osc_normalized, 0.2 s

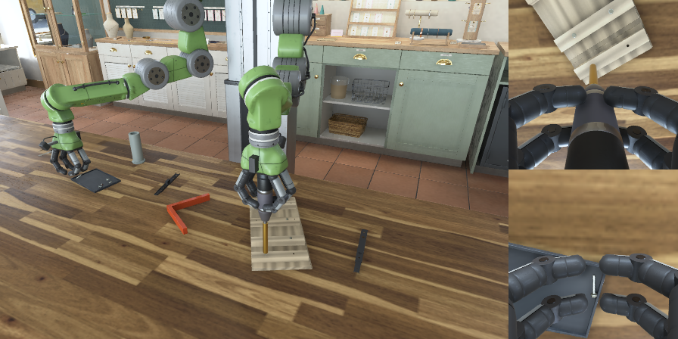R 488 -420 27, 8 1 -100, 5 -100 0, 10, tips 18 -13 131, 18 13 130, -18 13 131, -18 -13 131. L 586 330 157, 1 2 -100, 9 100 2, 12, tips 19 15 130, 18 -13 130, -18 -12 130, -18 14 131. Base. Camera 1195 603 589, -80 -39 -46, -43 90 -1

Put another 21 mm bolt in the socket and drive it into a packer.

[-0.001, -0.002, -0.001, 0.000, 0.000, 0.000, 0.85, 0.000, 0.000, 0.000, 0.000, 0.000, 0.000, 0.000, 0.000, 0.000, 0.000, 0.000, 0.000, -0.001, -0.001, -0.005, -0.016, 0.005, 0.001, 1.00, 0.000, 0.000, 0.000, 0.000, 0.000, 0.000, 0.000, 0.000, 0.000, 0.000, 0.000, 0.000, 0.000, 0.000, 0.000]
